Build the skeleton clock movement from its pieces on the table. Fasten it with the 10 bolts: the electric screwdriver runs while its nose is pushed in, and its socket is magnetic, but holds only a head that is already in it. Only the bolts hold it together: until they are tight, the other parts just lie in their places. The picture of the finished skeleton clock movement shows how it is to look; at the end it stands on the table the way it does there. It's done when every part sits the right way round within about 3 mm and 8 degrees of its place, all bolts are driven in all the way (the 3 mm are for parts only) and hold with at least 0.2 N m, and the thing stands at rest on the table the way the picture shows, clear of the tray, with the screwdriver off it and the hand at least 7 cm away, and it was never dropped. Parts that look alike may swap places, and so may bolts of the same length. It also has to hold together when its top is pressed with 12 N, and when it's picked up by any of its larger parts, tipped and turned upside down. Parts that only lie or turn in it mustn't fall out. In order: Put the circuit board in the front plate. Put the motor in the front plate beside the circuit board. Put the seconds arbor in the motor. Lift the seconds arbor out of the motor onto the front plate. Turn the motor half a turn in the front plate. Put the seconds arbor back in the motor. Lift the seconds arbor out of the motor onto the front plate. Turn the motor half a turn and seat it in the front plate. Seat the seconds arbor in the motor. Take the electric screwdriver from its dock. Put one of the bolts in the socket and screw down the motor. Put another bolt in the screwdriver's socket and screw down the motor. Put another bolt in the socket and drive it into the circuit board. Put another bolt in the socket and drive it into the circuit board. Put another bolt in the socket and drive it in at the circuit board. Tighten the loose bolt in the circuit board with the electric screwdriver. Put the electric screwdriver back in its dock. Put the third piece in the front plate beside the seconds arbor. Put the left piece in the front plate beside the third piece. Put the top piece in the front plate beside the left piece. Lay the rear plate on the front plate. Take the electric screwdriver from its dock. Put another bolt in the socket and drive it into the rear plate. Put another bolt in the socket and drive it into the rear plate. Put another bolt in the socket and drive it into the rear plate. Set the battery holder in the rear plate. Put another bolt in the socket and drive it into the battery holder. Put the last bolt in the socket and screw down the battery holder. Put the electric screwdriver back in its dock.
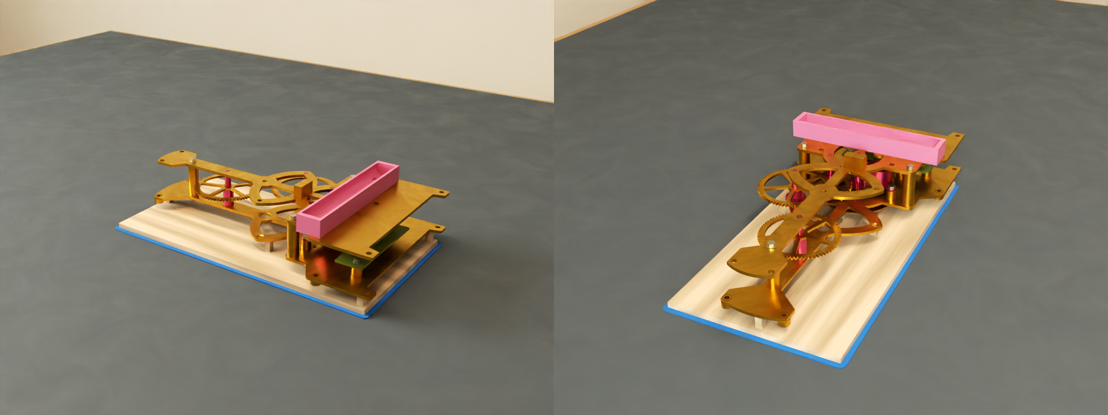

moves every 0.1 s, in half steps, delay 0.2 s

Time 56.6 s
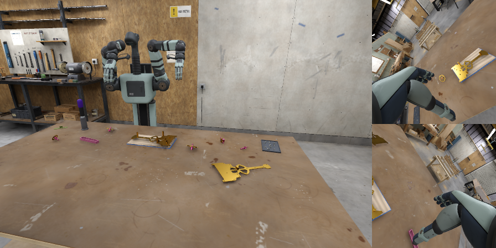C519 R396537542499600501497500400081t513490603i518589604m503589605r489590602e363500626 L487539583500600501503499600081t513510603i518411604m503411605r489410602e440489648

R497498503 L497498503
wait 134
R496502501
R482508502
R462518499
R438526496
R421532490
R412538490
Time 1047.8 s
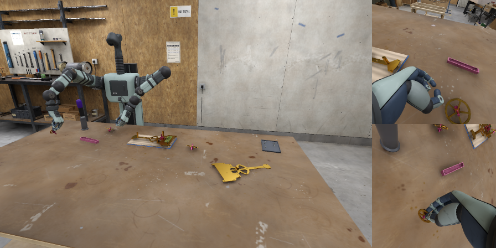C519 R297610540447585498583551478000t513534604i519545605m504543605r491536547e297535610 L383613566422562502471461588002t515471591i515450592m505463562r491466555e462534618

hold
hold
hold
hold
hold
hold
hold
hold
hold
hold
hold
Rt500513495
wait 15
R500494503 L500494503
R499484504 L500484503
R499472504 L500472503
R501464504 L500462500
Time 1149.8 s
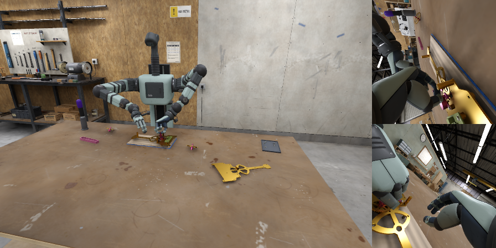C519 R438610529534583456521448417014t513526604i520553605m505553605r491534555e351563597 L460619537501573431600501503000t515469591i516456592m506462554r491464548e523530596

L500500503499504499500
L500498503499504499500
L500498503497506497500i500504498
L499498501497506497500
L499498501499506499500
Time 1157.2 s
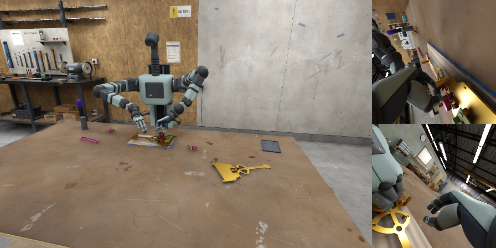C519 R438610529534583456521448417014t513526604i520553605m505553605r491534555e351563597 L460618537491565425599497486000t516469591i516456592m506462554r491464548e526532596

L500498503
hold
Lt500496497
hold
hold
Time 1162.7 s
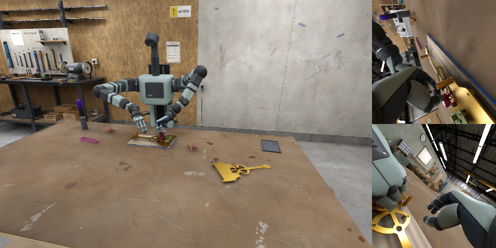C519 R438610529534583456521448417014t513526604i520553605m505553605r491534555e351563597 L460618536505565424600498505000t515469591i516457592m506462554r491464548e524531595

L499498501500496500500
L500498503500494500500
hold
L499498501501498499500
hold
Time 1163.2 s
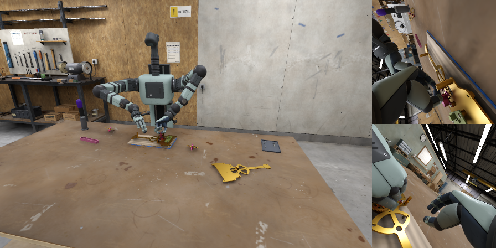C519 R438610529534583456521448417014t513526604i520553605m505553605r491534555e351563597 L460618536508565424600498509000t515469591i516456592m506462554r491464548e523531595

hold
hold
hold
hold
hold
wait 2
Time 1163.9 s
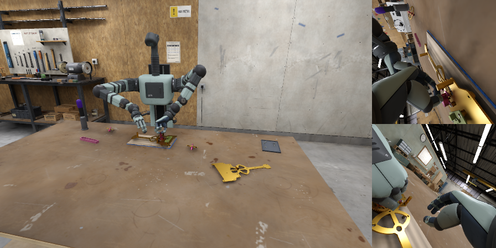C519 R438610529534583456521448417014t513526604i520553605m505553605r491534555e351563597 L460618536509565425600497509000t515469591i516456592m506462554r491464548e522530595

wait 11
Li500502499
hold
hold
hold
hold
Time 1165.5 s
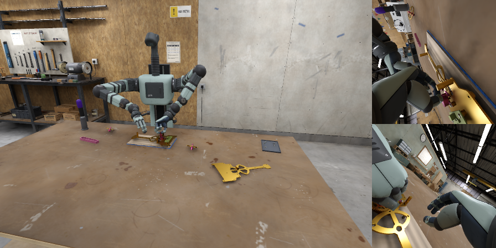C519 R438610529534583456521448417014t513526604i520553605m505553605r491534555e351563597 L460618536509565425600497509000t515469591i516456592m506462554r491464548e522530595

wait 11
L499498501497500500500
hold
hold
L500498503497502500500
L500498503496504501500
L501500504496504501500
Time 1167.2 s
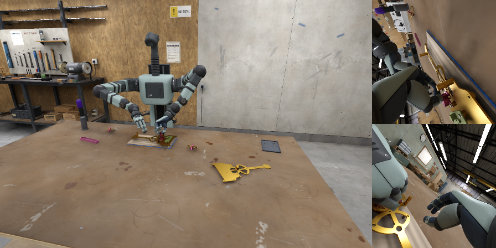C519 R438610529534583456521448417014t513526604i520553605m505553605r491534555e351563597 L460618536508564424600498509000t515469591i516456592m506462554r491464548e522531595

L500498503494504500500
L499498501494504500500
L499498501496504501500
L500498503496504501500
L500498503494504500500
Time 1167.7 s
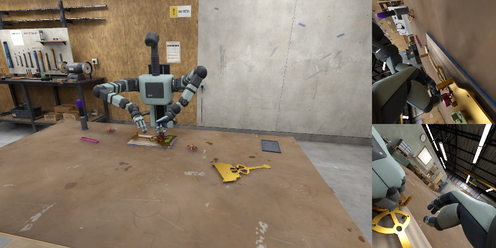C519 R438610529534583456521448417014t513526604i520553605m505553605r491534555e351563597 L460618536505561421600499505000t515469591i516456592m506462554r491464548e524533595

L500500503494504500500
L500500503496504501500
L500500503496504501500
L499498501496504501500
L499498501496504499500
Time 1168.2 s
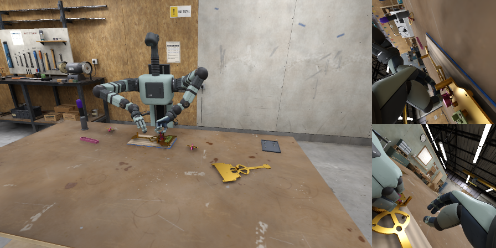C519 R438610529534583456521448417014t513526604i520553605m505553605r491534555e351563597 L460618537501558418600500502000t515469591i516456592m506462554r491464548e526535595

L500498503494504500500
L501498504496504501500
L501500504496504501500
hold
L497498503496504501500
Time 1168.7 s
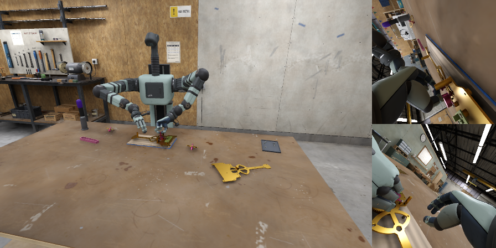C519 R438610529534583456521448417014t513526604i520553605m505553605r491534555e351563597 L460618537498554416600501498000t515469591i516456592m506462554r491464548e527537595

L497496503494504500500
hold
L499498504497502500500
hold
hold
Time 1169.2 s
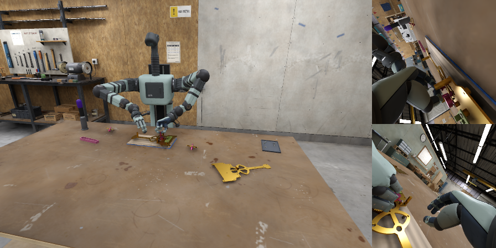C519 R438610529534583456521448417014t513526604i520553605m505553605r491534555e351563597 L460618537495551414600501495000t515469591i516456592m506462554r491464548e528538595

L499500501
hold
hold
hold
hold
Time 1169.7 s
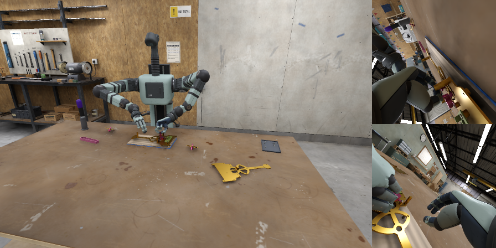C519 R438610529534583456521448417014t513526604i520553605m505553605r491534555e351563597 L460618537495551414600501495000t515468590i516456592m506462554r491464548e528538594

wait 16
Li501503498
hold
hold
hold
hold
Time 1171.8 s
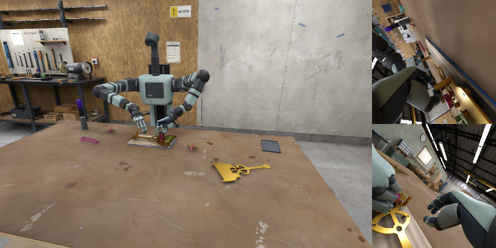C519 R438610529534583456521448417014t513526604i520553605m505553605r491534555e351563597 L460618537495551414600501495000t515468590i516456592m506462554r491464548e528538594

hold
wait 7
Li500504498
hold
hold
hold
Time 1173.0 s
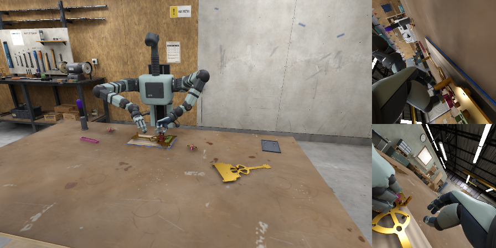C519 R438610529534583456521448417014t513526604i520553605m505553605r491534555e351563597 L460618537495551414600501495000t515468590i516456592m506462554r491464548e528538594

hold
hold
hold
hold
Lt501496498
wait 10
L496498504
L493496504
L492496503
L492496503
L490496504
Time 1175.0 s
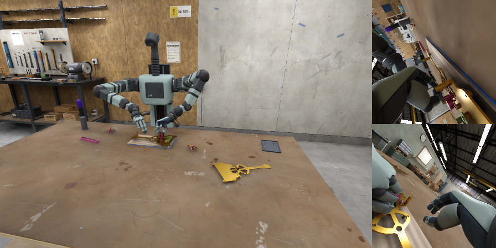C519 R438610529534583456521448417014t513526604i520553605m505553605r491534555e351563597 L459617537495551414600501495000t515468590i516456592m506462554r491464548e527538594

L492496506
L494496503
hold
L499498501
hold
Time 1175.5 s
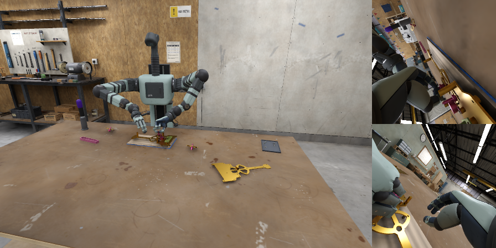C519 R438610529534583456521448417014t513526604i520553605m505553605r491534555e351563597 L457617538495551414600501495000t515468590i516456592m506462554r491464548e526537594

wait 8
Lt501497499
hold
hold
hold
hold
hold
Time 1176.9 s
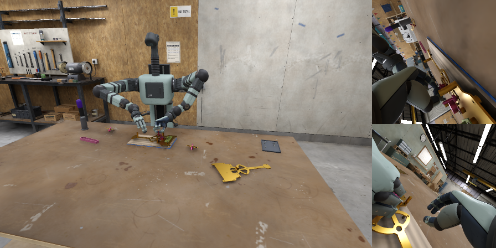C519 R438610529534583456521448417014t513526604i520553605m505553605r491534555e351563597 L457617538495551414600501495000t515469590i516456592m506462554r491464548e526537594

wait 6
Lt500496498
hold
hold
hold
hold
hold
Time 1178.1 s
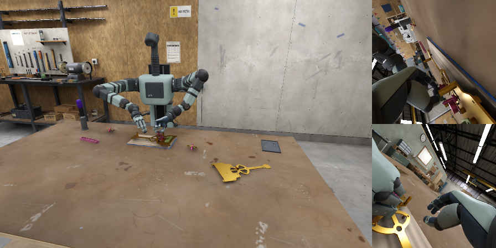C519 R438610529534583456521448417014t513526604i520553605m505553605r491534555e351563597 L457617538495551414600501495000t515468590i516456592m506462554r491464548e526537594

Li501504497
R500498503497498503500 L499498504
R501500501493492504500 L497498506
R504498499487484507500 L496498507
R506496494482478513500 L495498509
R508496491478472517500 L492500509
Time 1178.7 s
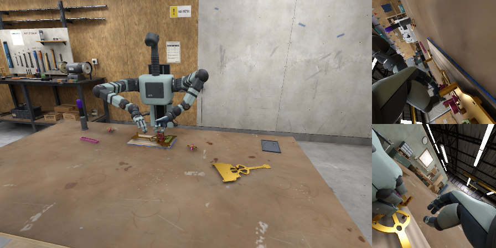C519 R439610528534582454530444423014t513526604i520553605m505553605r491534555e351563597 L456617539495551414600501495000t515468590i516456592m506462554r491464548e526537594

R513498490475466520500 L490500510
R514498488469460523500 L489498512500502500500e500508497
R515498487465454525500 L489498512
R512500487465454525500 L489498509
R510500487469458523500e515502493 L487498507
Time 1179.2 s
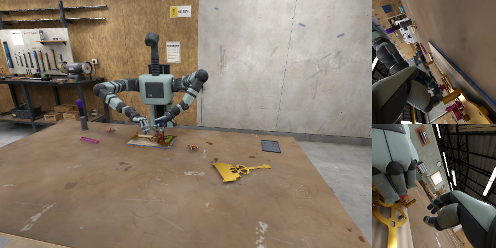C519 R442610525535576446562438452014t513526604i520553605m505553605r491534555e353561596 L454617541494551414600501494000t515468590i516456592m506462554r491464548e526538593

R508498489475466520500 L489498509
R507498493479472516500 L492500509
R507500496483478512500 L494498506
R504500496487482510500 L494498503
R503500497492490506500 Lt501497499
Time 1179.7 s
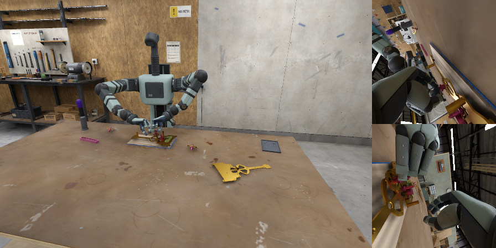C519 R444610521540570440582444488014t513526604i520553605m505553605r491534555e357560594 L452617542494551414600501494000t515468590i516456592m506462554r491464548e524538592

R500498500496496501500 L497498503
L500498503
R499498501 L500498503
Lt501496498
hold
